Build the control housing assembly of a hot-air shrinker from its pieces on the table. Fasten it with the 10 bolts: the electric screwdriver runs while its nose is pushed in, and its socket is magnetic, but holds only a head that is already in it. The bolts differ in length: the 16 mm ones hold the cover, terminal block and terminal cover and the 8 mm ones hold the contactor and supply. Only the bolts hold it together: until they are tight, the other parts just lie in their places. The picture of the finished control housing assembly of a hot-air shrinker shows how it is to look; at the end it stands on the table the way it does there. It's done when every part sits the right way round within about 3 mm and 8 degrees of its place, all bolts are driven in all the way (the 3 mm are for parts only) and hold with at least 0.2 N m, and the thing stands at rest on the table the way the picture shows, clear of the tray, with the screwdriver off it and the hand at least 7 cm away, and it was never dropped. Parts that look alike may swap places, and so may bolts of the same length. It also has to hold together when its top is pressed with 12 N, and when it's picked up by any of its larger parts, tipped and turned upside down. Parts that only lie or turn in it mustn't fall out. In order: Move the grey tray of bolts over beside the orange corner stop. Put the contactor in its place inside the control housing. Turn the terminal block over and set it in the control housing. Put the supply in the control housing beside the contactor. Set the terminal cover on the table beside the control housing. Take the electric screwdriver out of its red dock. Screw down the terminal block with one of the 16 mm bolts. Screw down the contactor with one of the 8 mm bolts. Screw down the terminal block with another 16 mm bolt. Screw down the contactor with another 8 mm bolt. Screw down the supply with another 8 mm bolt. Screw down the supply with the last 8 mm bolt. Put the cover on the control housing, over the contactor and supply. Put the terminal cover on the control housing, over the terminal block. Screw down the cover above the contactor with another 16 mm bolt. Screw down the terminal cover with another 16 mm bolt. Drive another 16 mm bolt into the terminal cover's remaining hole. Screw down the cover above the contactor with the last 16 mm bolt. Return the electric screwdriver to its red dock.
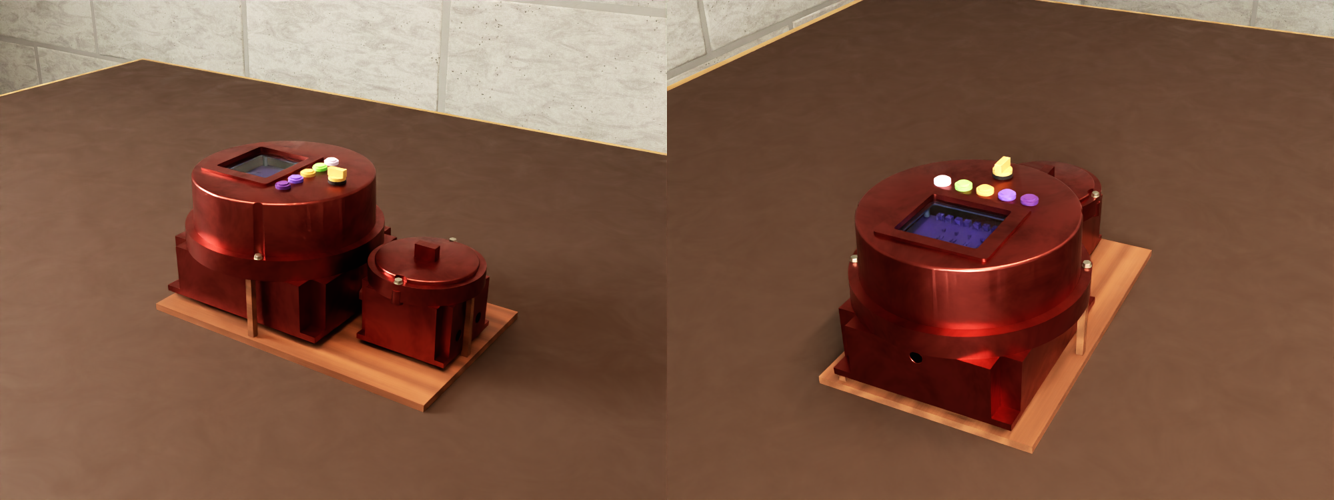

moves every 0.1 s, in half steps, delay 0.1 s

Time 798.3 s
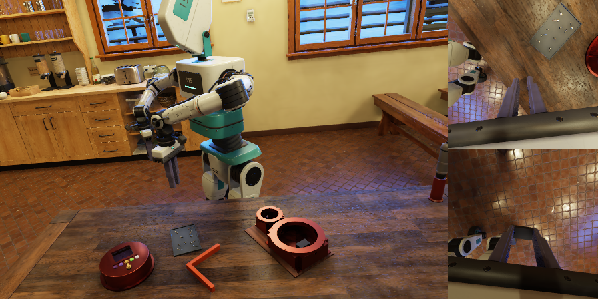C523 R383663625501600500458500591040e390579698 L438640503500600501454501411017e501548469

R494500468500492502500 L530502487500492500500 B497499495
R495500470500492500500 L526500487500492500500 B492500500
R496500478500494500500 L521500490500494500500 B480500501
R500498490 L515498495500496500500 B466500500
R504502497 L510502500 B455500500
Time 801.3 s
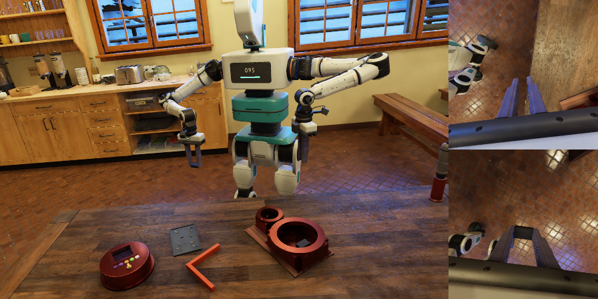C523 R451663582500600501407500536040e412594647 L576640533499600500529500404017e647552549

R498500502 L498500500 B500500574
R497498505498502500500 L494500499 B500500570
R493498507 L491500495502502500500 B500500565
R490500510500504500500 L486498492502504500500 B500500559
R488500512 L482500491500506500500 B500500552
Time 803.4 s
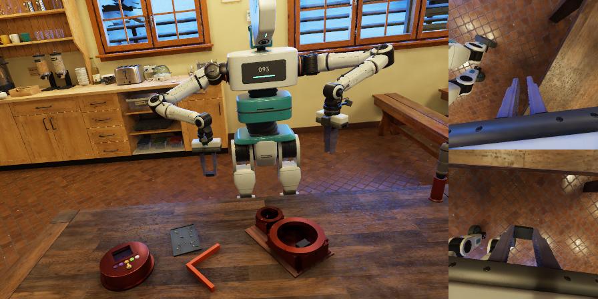C523 R467664562500600500401500512040e410585609 L601640545500600501552501414017e664550580

B502500500
B510500500
B521500500
B533500499
R500496498 L499498496 B543500499
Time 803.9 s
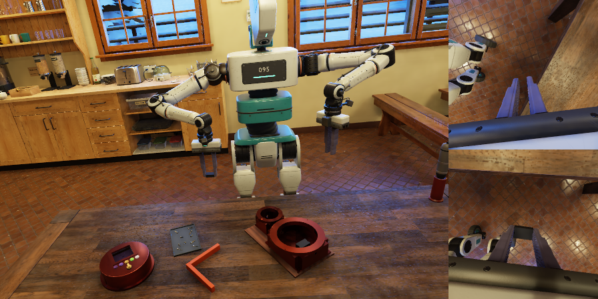C523 R467663556500600500401500512040e410585601 L601640539499600501552501415017e663549571

B552500499
L500498498 B558500499
B562500499
B564500499
B564500499
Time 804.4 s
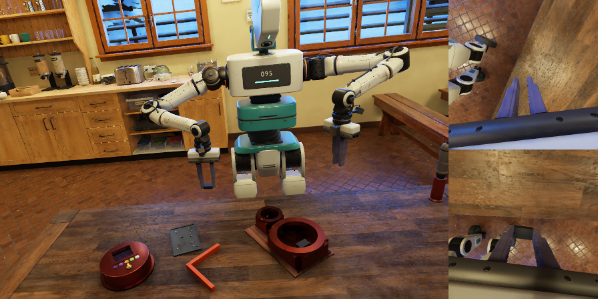C523 R466662525500600500401500513040e409585569 L599639508499600501552501415017e662549539

B561500499
B557500499
R500506500 L500504502 B550500500
B542500500
B532500499
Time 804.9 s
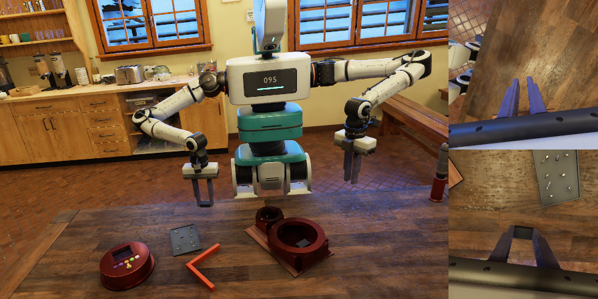C523 R465663493500600501401500513040e408585540 L598640476500600501552501414017e661549509

B521500499
B509500500
hold
hold
hold
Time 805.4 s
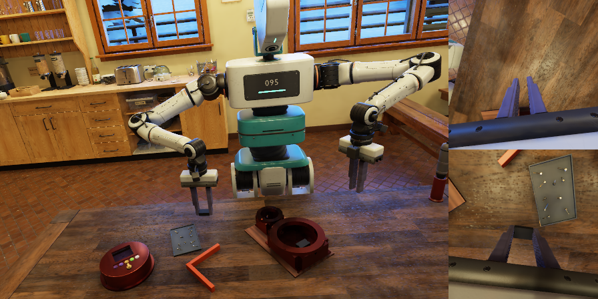C523 R465663486500600500401500513040e408585535 L598640469500600501552501414017e661549503

hold
hold
hold
hold
hold
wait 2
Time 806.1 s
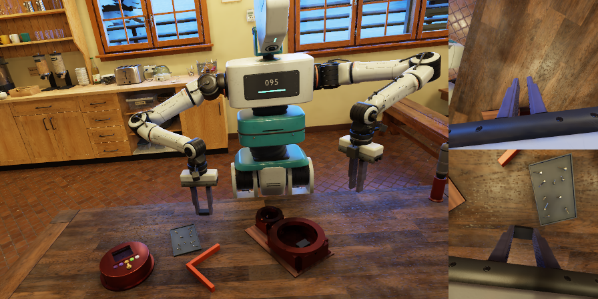C523 R465663486500600500401500513040e408585534 L598640469499600501552501414017e661549503

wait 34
R502498500
R509490494500498500500
R522482488500494500500
R541474479500488500500
R558466470500486500500
R569464463500484500500
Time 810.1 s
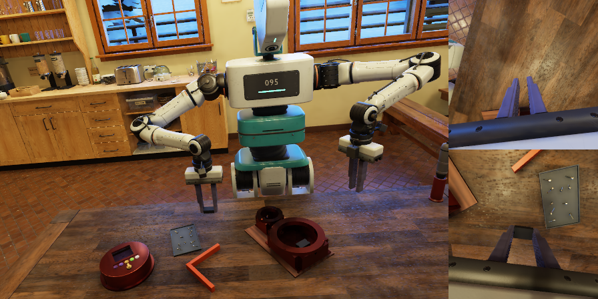C523 R473657482500600500400500505040e413590526 L598640469500600501552501414017e661549503

R574464460500480500500
R578468460500480500500
R582470457500480500500e565512419
R582474457500480500500e563492418
R580478457500480498500e559474420
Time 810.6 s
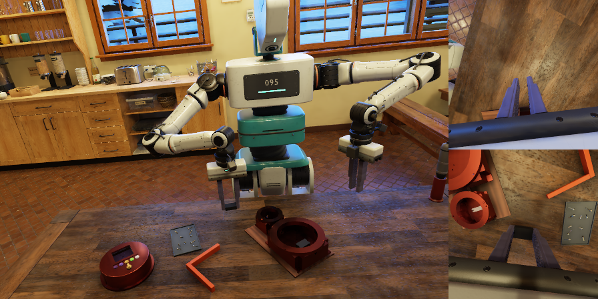C523 R495649470500600501401500486040e430595504 L598640469500600501552501414017e661549503

R580484457498478498500e561474430
R580488457498478498500
R582492457500480498500
R581496455500480500500
R581500455498478500500
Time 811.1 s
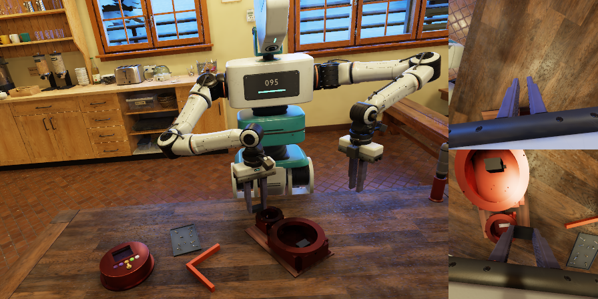C523 R517646458499600501406500467040e450591488 L598640469500600501552501414017e661550503

R580506457498480498500
R578514458498480498500
R571520463498482498500
R554522472498488498500
R533526482498492498500
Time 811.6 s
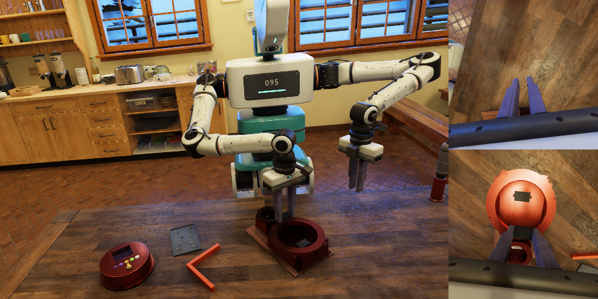C523 R537650448499600501413499451040e470589481 L598640469500600501552501414017e661550503

R515524491
R504518497500498498500
R500512498
R500506500
R500502500
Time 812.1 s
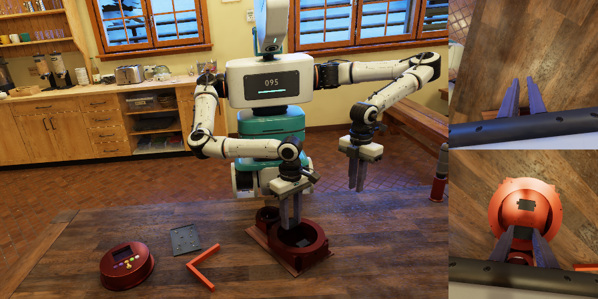C523 R539654447500600500414500449040e472590482 L598640469500600501552501414017e661550503

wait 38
R500506500
R500516500
R500528500
R500540498
R500544498
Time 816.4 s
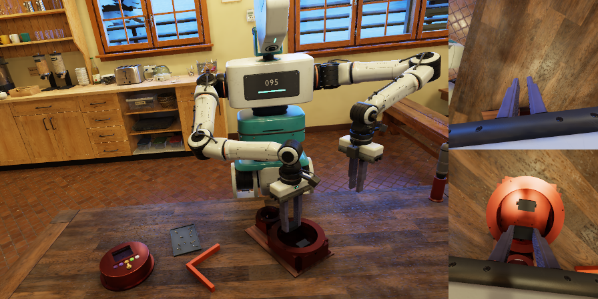C523 R539658447500600500414500449040e473592483 L598640469499600501552501414017e661550503

R500542500
R500534500
R500524500
R500516500
R500512500
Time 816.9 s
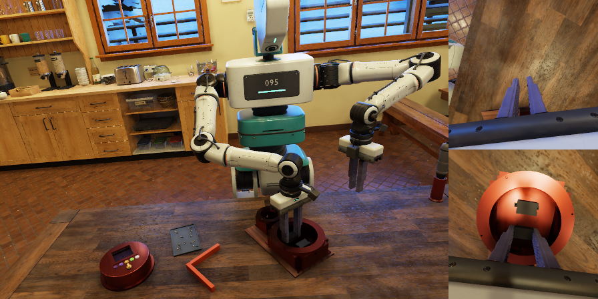C523 R539668447500600500414500449040e474595484 L598640469500600501552501414017e661550503

R500510500
R502508500
R502508502
R500508502
R500506500
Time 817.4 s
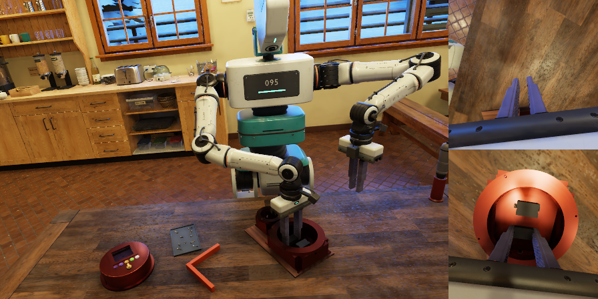C523 R539670447500600500414500449040e474596485 L598640469499600501552501414017e661550503

R500504500
R500504500
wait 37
R500504500500500500514
R500504500500500500507
hold
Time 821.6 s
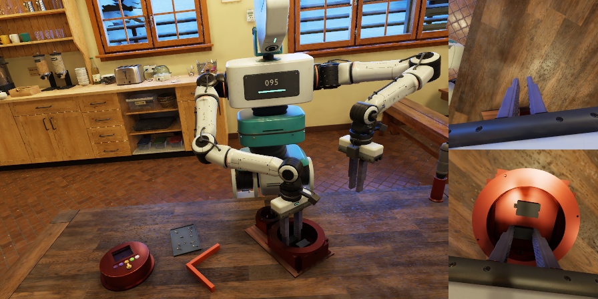C523 R539671447499600500414499449040e475596485 L598640469499600501552501414017e661550503

hold
R498500500
R500496500
R500488500
R500476498
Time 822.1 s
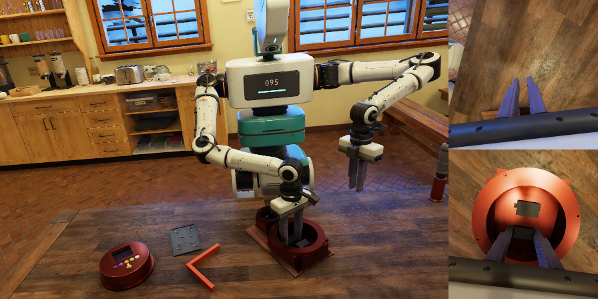C523 R539671447500600500414500449047e474596485 L598640469500600501552501414017e661550503

R500462498
R500446500
R500438500
R500436500
R500442500
